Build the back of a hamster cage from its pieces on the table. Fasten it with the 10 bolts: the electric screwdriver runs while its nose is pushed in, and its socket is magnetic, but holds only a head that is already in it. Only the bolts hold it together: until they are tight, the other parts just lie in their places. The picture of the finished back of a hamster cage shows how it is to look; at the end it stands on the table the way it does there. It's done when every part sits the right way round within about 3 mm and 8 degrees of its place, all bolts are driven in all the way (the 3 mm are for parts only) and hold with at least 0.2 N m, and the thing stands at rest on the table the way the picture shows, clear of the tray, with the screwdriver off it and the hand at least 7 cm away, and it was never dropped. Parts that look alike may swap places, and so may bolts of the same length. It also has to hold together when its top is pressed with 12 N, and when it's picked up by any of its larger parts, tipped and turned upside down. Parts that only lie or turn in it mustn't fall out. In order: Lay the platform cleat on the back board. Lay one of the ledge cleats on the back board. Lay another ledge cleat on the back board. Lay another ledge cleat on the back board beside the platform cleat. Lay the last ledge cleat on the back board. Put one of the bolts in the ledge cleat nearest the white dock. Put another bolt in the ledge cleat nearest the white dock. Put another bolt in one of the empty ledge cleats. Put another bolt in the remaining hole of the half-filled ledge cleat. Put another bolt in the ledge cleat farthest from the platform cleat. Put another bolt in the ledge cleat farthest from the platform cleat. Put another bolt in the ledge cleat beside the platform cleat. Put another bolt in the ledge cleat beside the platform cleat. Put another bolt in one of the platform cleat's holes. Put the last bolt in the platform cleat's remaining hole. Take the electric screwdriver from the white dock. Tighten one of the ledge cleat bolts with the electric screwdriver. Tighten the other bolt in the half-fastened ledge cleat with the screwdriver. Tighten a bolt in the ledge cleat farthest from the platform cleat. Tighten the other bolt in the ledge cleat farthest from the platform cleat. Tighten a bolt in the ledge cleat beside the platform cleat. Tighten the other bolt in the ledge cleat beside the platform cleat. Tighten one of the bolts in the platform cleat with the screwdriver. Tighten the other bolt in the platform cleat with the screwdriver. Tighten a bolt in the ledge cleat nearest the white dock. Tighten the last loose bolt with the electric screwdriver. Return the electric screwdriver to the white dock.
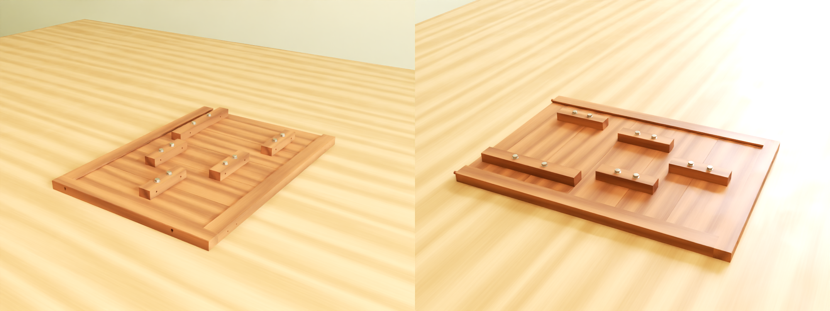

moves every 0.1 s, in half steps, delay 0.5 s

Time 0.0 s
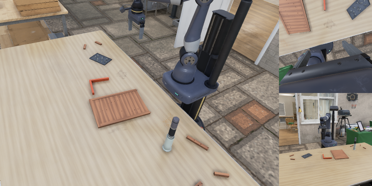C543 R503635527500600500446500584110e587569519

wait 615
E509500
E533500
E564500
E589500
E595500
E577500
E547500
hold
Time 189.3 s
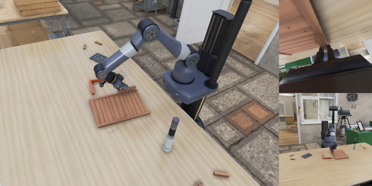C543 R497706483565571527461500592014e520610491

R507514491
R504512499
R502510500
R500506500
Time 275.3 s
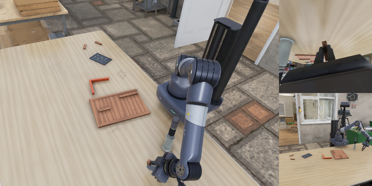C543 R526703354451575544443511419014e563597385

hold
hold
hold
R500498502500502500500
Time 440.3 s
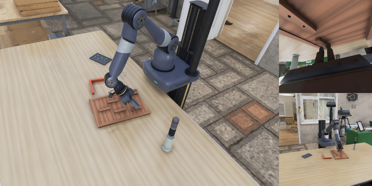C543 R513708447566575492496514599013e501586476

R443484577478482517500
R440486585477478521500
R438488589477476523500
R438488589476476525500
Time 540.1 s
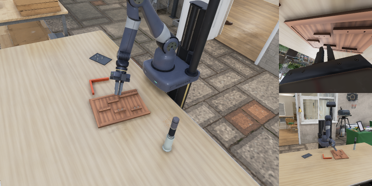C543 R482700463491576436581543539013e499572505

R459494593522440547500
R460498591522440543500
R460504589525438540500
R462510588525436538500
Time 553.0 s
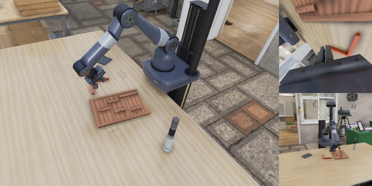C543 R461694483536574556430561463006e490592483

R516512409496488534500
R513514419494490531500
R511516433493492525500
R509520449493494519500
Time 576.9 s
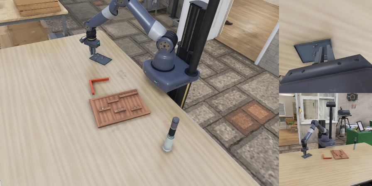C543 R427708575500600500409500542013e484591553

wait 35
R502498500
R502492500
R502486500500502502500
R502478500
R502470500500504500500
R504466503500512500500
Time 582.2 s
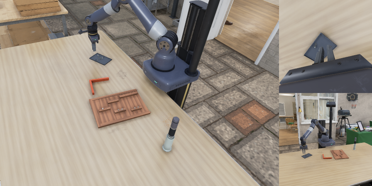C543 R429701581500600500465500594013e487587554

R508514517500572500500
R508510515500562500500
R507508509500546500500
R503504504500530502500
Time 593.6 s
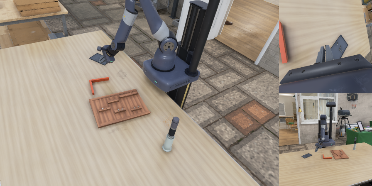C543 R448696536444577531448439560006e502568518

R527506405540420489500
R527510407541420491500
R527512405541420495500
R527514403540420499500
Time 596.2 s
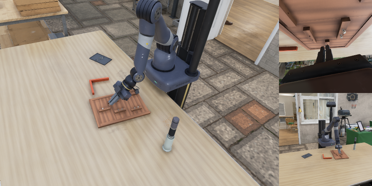C543 R473705447439575473553514417006e516578473

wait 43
R496498497
R491498493
R485502488
R482504483
R483506488
R489508492
R496508497
R500506500
R500506502
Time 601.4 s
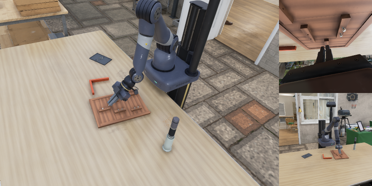C543 R471706446439575473553514417006e515578472

R500504502
R500502502
R500502502
hold
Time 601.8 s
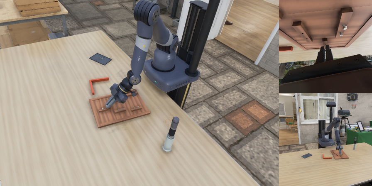C543 R469707443439575473553514417006e514580471

hold
hold
hold
hold
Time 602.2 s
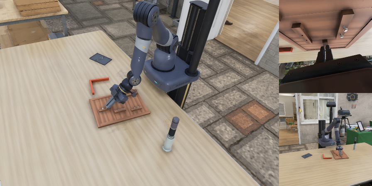C543 R469709443439575473553514417006e513581470

hold
hold
hold
hold
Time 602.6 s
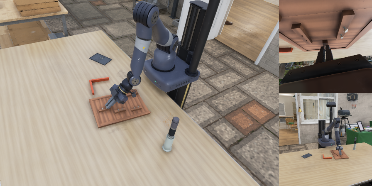C543 R469709443439575473553514417006e513582470

hold
hold
hold
hold
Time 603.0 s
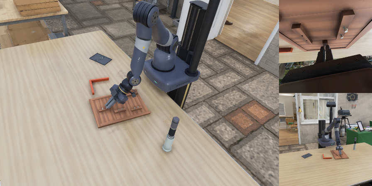C543 R469709443439575473553514417006e513582470

hold
hold
hold
hold
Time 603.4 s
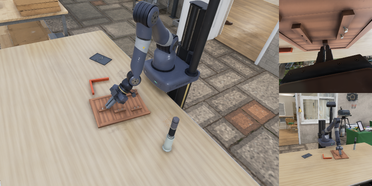C543 R469709443439575473553514417006e513582470

hold
hold
hold
hold
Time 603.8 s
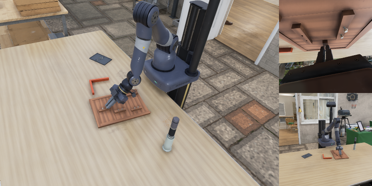C543 R469709443439575473553514417006e513582470

hold
hold
hold
hold
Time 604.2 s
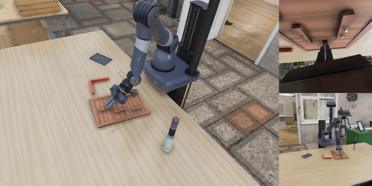C543 R469709443439575473553514417006e513582470

hold
hold
hold
hold
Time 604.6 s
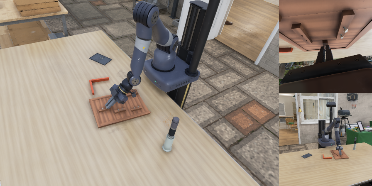C543 R469709443439575473553514417006e513582470

hold
hold
hold
R502498502500500500514
R502498502500500500507
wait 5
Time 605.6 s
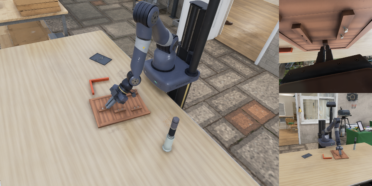C543 R469709444439575473553514417006e513582470

hold
hold
hold
hold
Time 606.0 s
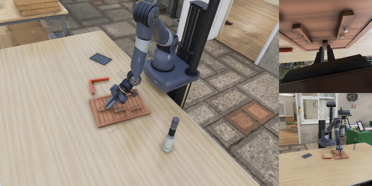C543 R469709444439575473553514417013e513582470

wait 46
R500494502
R499488504500502500500
R499482510498504500500
R495476520496512499500
R487472539496524497500
R480472558494536497500
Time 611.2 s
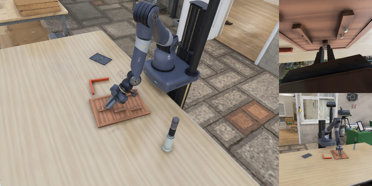C543 R469709444439575473553514417013e513582470

R473474579490550497500
R469478597486564496500
R467482609484572498500
R467486613484576500500
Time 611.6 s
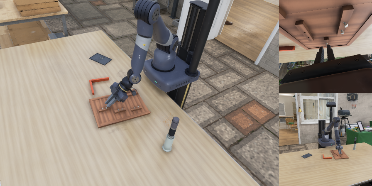C543 R468705445438574475550513414013e514579473

R467486615482580500500
R467486615482582502500
R467486613479584503500
R471488611479586505500
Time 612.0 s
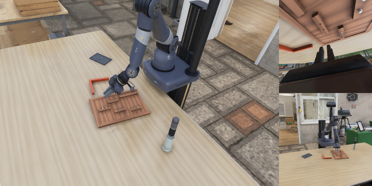C543 R463700461434575493516505401013e514573480

R473490609477588505500
R476496604477586505500
R475500600477586505500
R477506594477582505500
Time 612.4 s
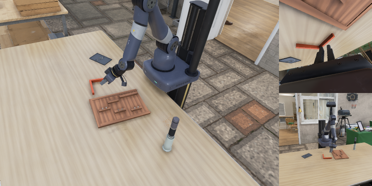C543 R456697485439576520459491409013e510571489

R478512592477582505500
R478518590477580507500
R478520586477580507500
R479518582475578507500
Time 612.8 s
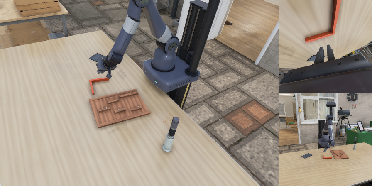C543 R450695509457580541414477455013e504570499

R477518582475576509500
R475518581474576511500
R475518579472574510500
R475518579470574510500
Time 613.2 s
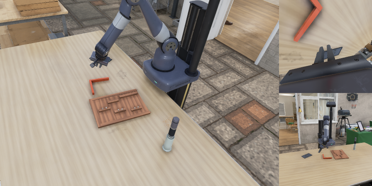C543 R444699531484588545408470525013e494574514

R474518577470570512500
R473516569474562513500
R478512560478552511500
R482510546483540508500
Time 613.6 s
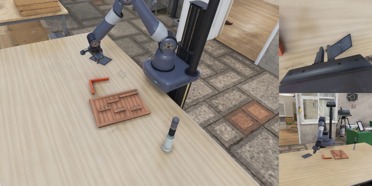C543 R439703548501595531440476577013e488579530

R488506531487526506500
R494504517491516505500
R499500508
hold
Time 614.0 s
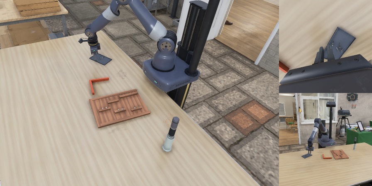C543 R433706563503599511482490598013e486584542

hold
hold
hold
hold
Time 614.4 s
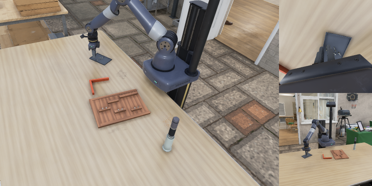C543 R430708570500600500505500600013e485588550

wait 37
R502498498496500501500
R503498496491500505500
R503500496485498510500
R503500494476498515500
R503500492473498519500
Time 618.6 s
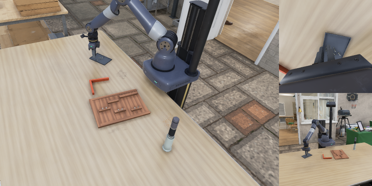C543 R430708570500600500505500600013e485588550

R503500492475498523500
R503500492476500525500
R501498494478502525500
R501498494483502524500
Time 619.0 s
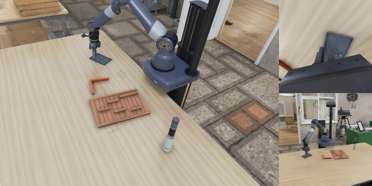C543 R430708570495599491504510599013e486587552

R503500496487504524500
R503500496491504525500
R502498498493506523500
R502498498495506524500
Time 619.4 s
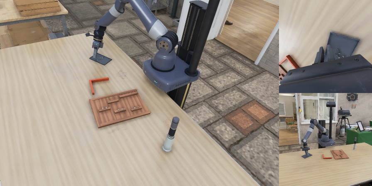C543 R431708568478594473500528596013e489587558

R502500498499508522500
R502500498501508520500
R504500501504508519500
R504500503508508517500
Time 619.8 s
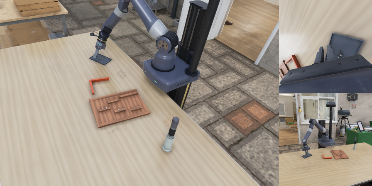C543 R431708567461585465497537593013e492587563

R504500501510508515500
R504500501512508514500
R506502503515508510500
R506502503515506508500
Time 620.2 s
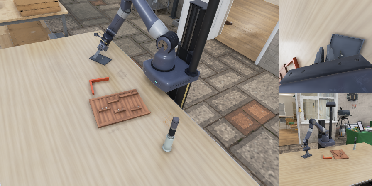C543 R431708567446578468497537593013e494587565

R506502503517506506500
R506502503520506505500
R508502503520504503500
R508502503520504501500
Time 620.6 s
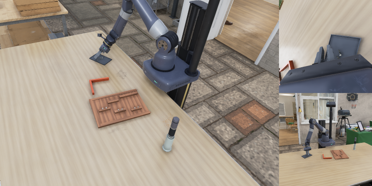C543 R432709568436573479500527596013e494586565

R508504503520504499500
R506504501518502498500
R506506501512502498503
R502508500508502499500
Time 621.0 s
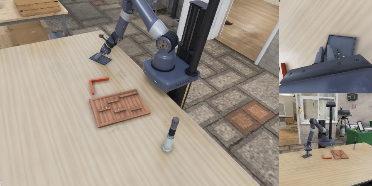C543 R433710569433573490502516599013e493586563

R502510502504500501494
R502508502
R502506500
R500506500
